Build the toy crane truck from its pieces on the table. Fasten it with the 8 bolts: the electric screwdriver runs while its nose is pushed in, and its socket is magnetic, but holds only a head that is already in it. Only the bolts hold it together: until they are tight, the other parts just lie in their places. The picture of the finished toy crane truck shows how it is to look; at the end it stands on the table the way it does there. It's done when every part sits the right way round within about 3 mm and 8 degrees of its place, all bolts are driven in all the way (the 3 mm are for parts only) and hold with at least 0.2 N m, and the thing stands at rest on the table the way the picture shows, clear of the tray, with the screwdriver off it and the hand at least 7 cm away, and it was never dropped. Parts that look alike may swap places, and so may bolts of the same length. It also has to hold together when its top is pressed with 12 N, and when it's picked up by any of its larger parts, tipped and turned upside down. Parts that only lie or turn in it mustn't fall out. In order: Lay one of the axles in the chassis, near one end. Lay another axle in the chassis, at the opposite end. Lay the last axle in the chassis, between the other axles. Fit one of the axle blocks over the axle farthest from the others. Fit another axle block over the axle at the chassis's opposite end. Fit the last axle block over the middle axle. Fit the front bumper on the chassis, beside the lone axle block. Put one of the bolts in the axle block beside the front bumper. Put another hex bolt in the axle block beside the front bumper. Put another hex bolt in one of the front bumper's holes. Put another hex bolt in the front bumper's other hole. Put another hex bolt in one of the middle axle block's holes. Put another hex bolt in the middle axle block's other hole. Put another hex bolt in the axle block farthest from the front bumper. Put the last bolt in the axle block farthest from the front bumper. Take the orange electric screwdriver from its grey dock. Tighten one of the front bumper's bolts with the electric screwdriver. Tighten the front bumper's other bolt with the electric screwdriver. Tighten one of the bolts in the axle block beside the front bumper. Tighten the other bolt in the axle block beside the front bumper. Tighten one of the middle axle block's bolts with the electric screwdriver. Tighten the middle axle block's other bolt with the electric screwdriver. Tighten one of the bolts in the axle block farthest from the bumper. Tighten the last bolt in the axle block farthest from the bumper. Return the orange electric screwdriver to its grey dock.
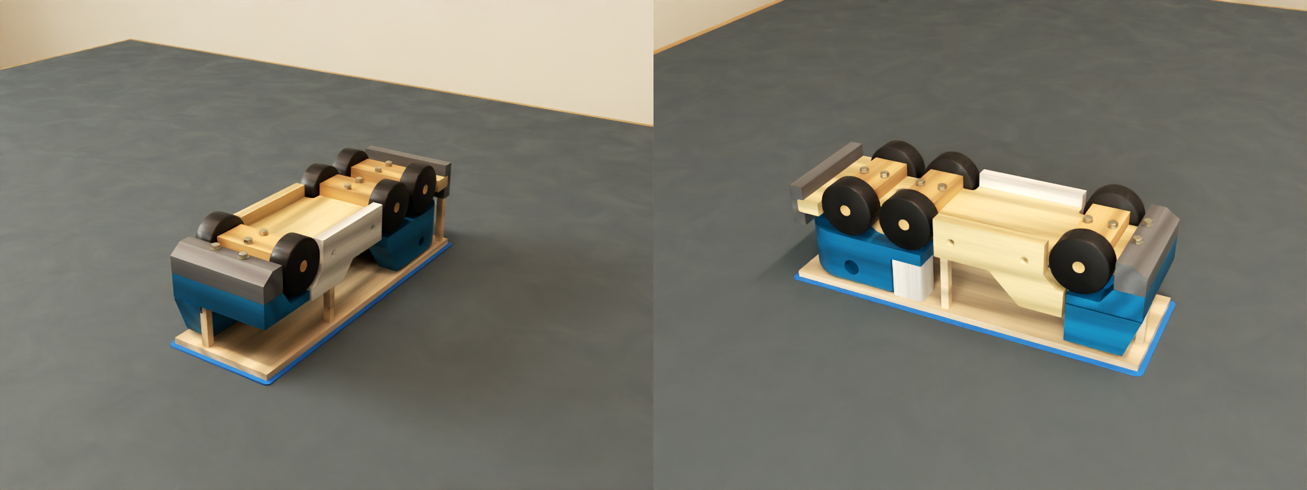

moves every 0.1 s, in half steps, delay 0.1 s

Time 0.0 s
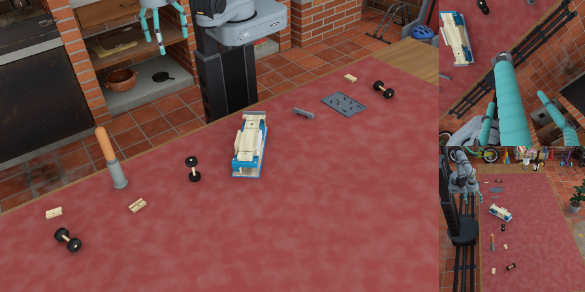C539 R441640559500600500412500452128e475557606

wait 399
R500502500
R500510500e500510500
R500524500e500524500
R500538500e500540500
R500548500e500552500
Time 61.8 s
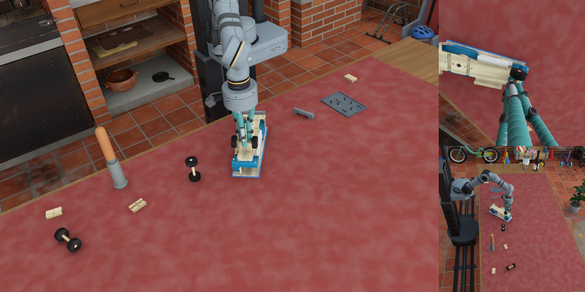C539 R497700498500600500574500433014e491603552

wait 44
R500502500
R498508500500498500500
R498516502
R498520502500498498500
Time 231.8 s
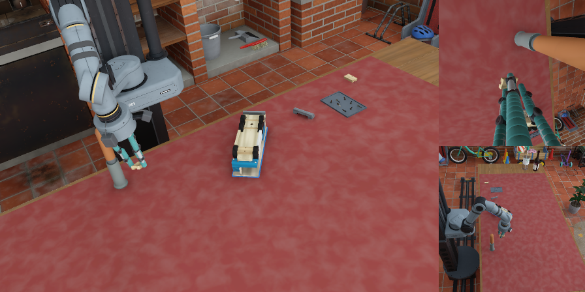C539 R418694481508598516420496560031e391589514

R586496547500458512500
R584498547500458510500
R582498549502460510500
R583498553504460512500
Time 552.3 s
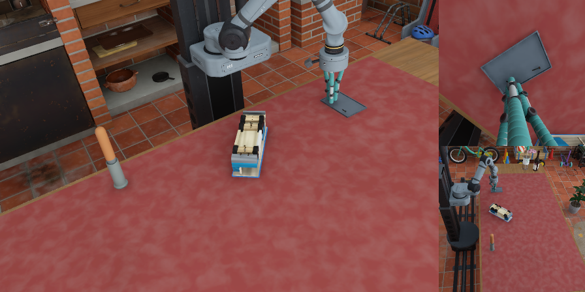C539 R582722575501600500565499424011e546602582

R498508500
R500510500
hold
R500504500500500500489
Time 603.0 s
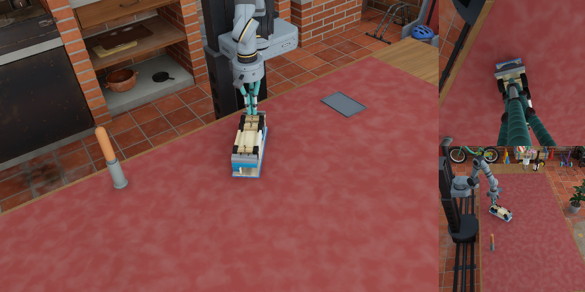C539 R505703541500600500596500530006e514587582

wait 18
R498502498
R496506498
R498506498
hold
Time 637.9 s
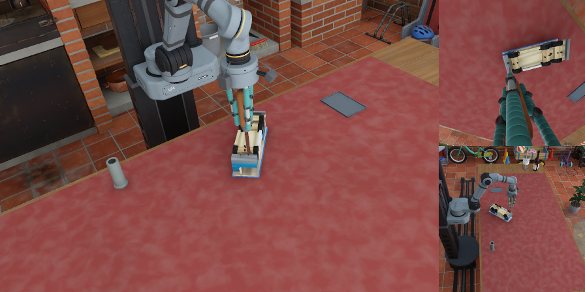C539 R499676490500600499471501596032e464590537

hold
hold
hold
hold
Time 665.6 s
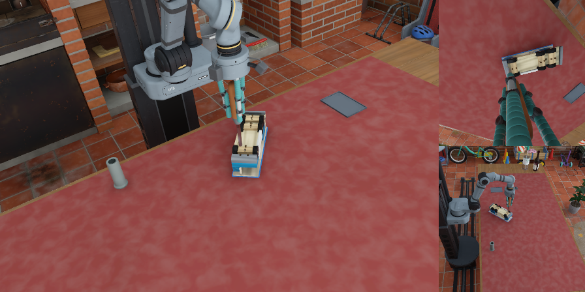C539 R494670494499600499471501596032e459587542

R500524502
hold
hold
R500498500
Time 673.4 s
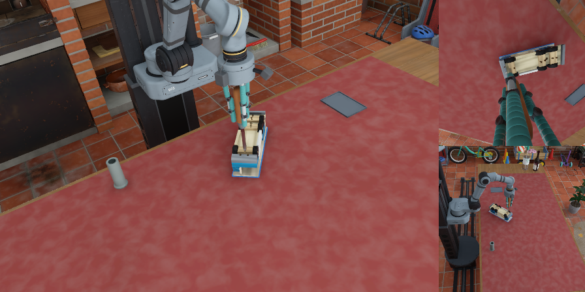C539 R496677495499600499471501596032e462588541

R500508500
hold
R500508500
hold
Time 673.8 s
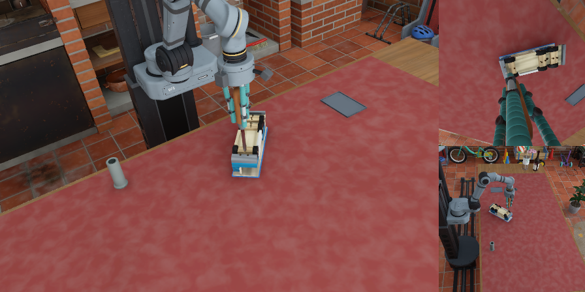C539 R496677495499600499471501596032e462588541

hold
R500504500
R498506498
hold
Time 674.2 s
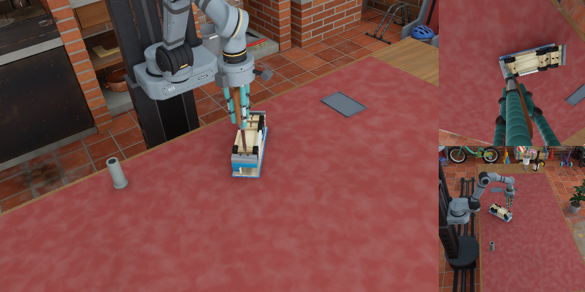C539 R496678495499600499470501596032e462588541

R500506498
R502506500
hold
R502506502
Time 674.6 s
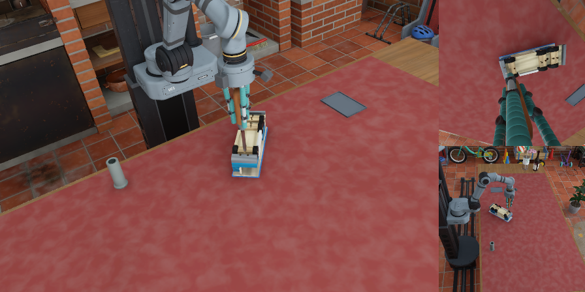C539 R496678495499600499471501596032e462588540

R500506502
hold
R498506502
hold
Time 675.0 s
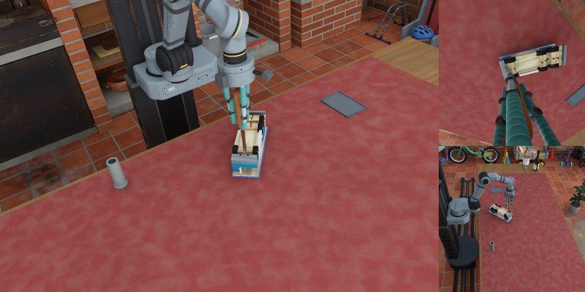C539 R496678495499600499470501596032e462588541

R498506500
hold
R500508498
hold
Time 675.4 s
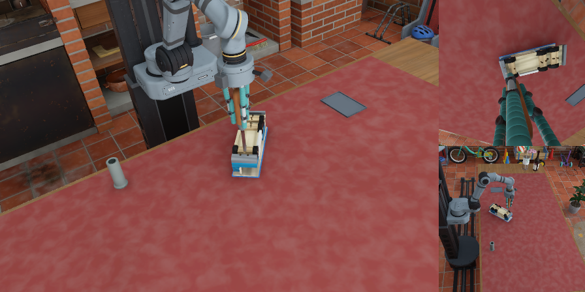C539 R496678495499600499470501596032e462588541

R500506500
hold
hold
R500506500
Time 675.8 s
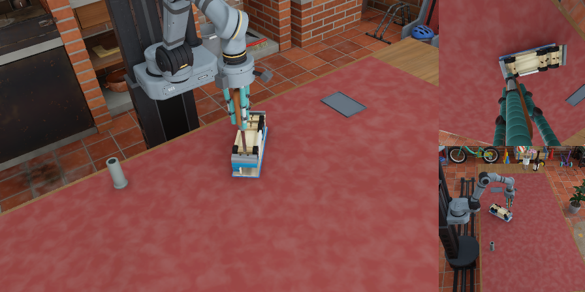C539 R496678495499600499470501596032e462588540

hold
R500508500
hold
R500506500
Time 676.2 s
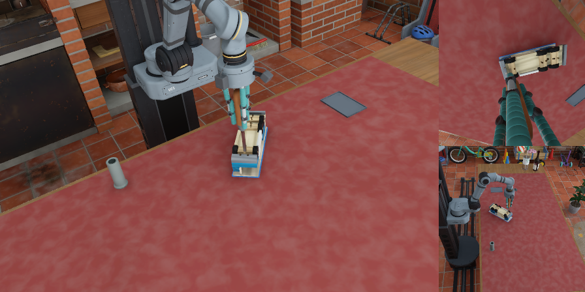C539 R496679495499600499470501596032e462588540

hold
hold
R500506500
hold
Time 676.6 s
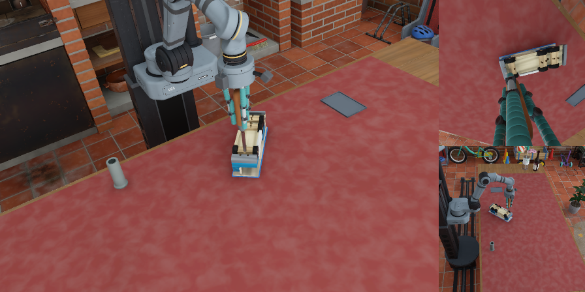C539 R496679495499600499470501596032e462588540

R500508500
hold
R500506500
hold
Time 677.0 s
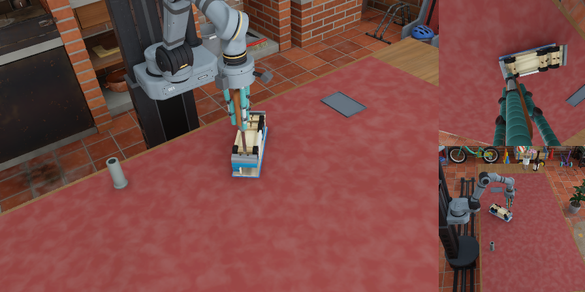C539 R496679495499600499470501596032e462588540

hold
hold
R500508500
hold
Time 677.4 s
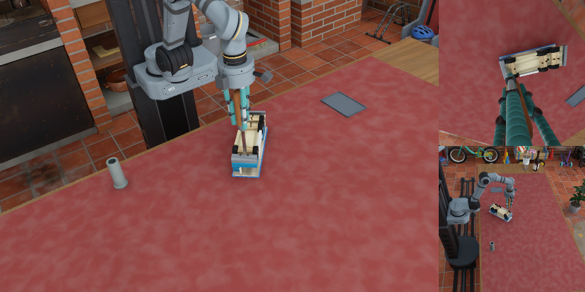C539 R496679495499600499470501595032e462588540

R500506500
hold
hold
R500508500
hold
R500506500
hold
hold
R500508500
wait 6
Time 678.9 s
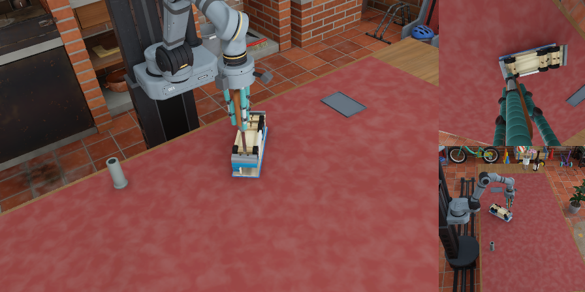C539 R496679495499600499470501596032e462588540

hold
Re534500521
R500506500
R502494502
R500476502
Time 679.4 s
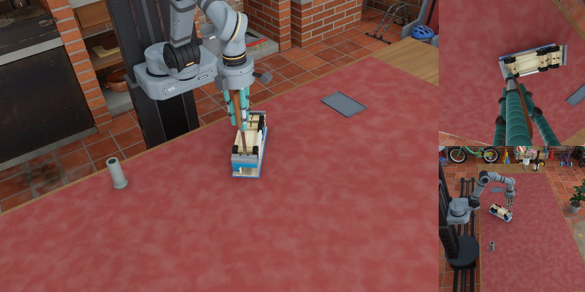C539 R496679495499600499470501596032e466588542

R496464508
R496454518500500498500
R498474524
R498506522
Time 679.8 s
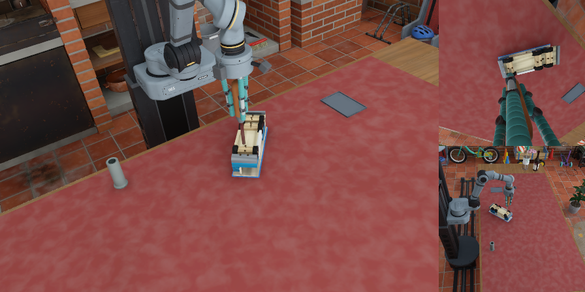C539 R496672498500600499471501596032e464587546

R500516512
R500506502502500500500
hold
R498498500
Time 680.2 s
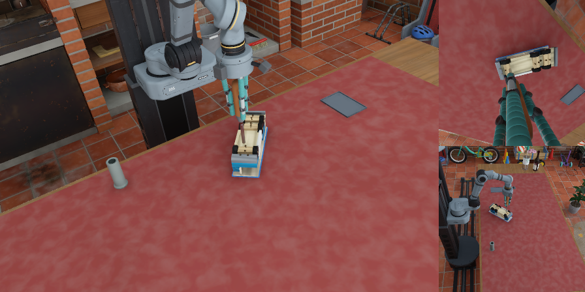C539 R496674500499600500470500596032e464586548

hold
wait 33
R504502498
R508506496498500500500
R508506496
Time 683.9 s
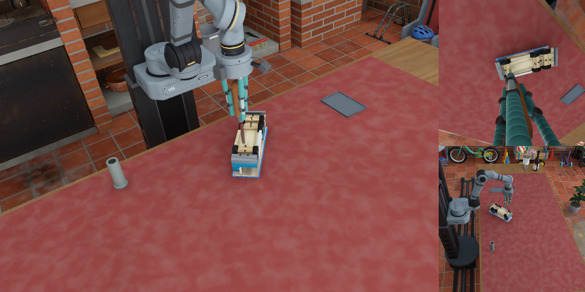C539 R496674500500600500470500596032e464586547

R506504498
R502504498
R500504500
R500504500
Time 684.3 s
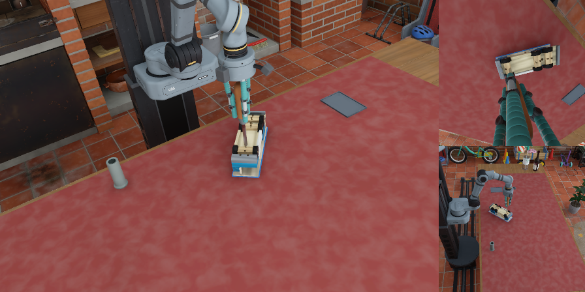C539 R497676499500600499470501596032e466587547

R500504500
R500506500
hold
hold
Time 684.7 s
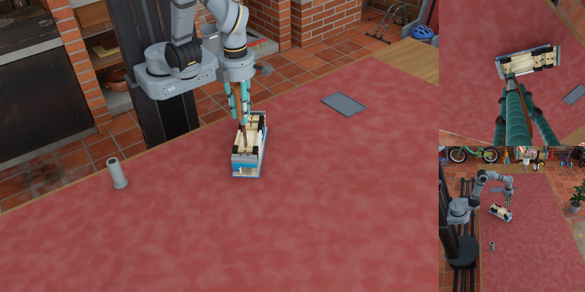C539 R497676499500600499470501596032e466587547

hold
hold
hold
hold
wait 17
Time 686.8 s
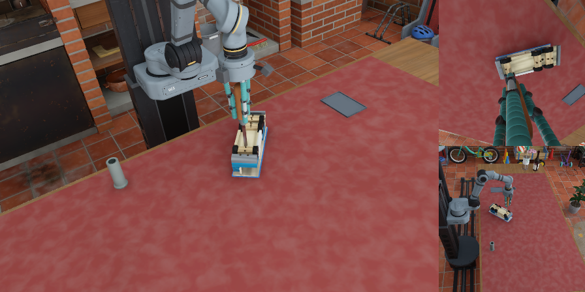C539 R497676499500600499471501596032e466587547

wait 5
R500506500
R500508500
R500510500
hold
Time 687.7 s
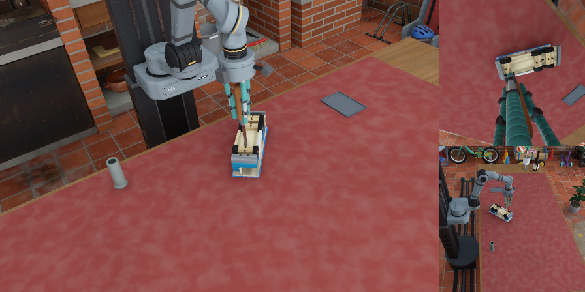C539 R497677499500600499470501596032e466587547

R500506502
hold
hold
R498508498
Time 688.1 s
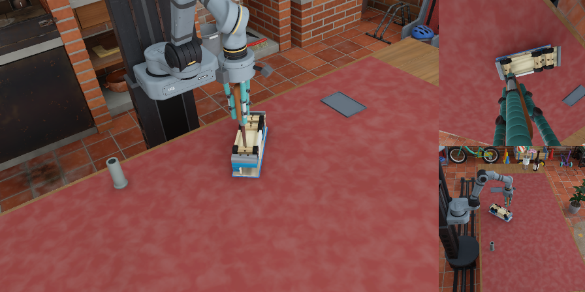C539 R497677499499600499470500596032e466587547

hold
R500504498
R502506498
R502508498
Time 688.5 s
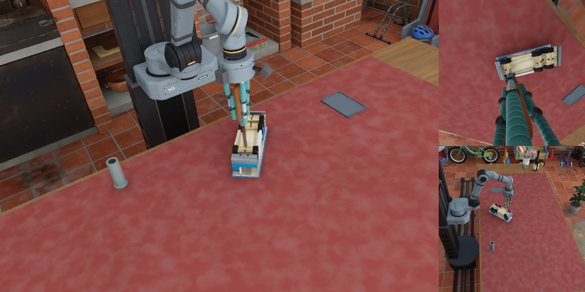C539 R497677499500600499470501596032e466587547

hold
R502506500
hold
R502506502
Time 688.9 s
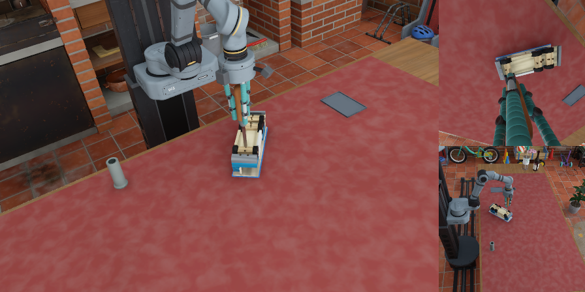C539 R497678499499600499470500596032e466587546

R500506502
hold
R498508500
R498508498
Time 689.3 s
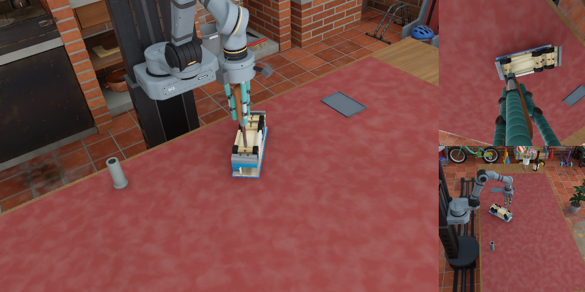C539 R497678499500600499470501595032e466587547

R500506498
R502506498
hold
R502508500
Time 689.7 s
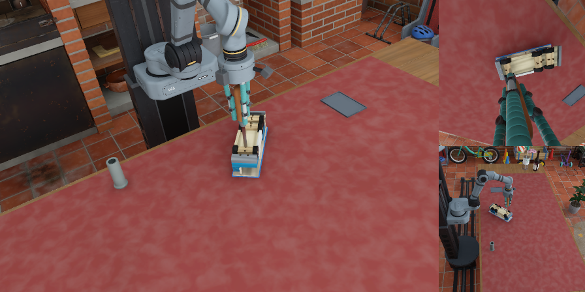C539 R497678499500600499470500596032e466587546

hold
hold
hold
hold
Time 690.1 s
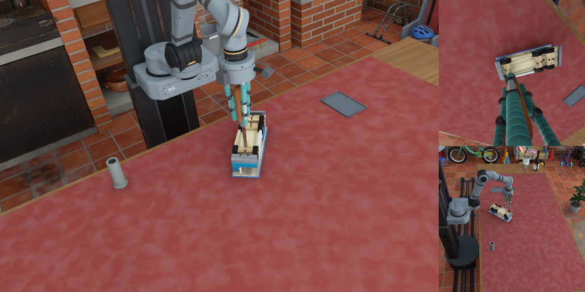C539 R497678499499600499470501596032e466587546

R500508500
hold
hold
hold
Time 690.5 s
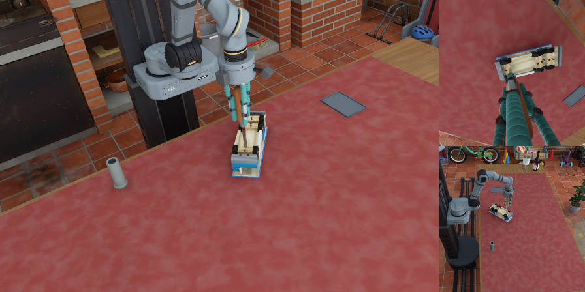C539 R497678499500600499470501595032e466587546

hold
hold
R500508498
hold
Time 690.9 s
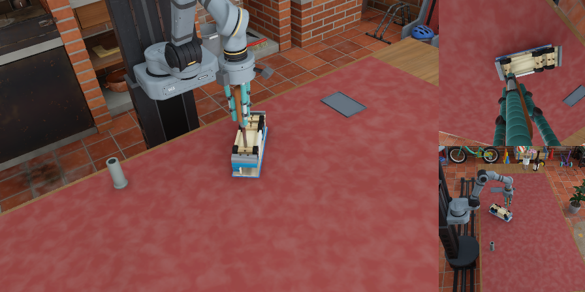C539 R497678499500600499470501595032e466587546

hold
hold
hold
R500508500
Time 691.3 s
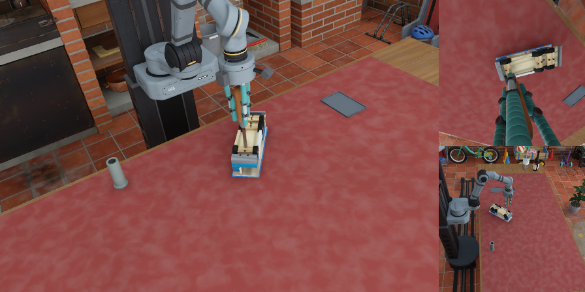C539 R497679499500600499470500596032e466587546

hold
hold
hold
hold
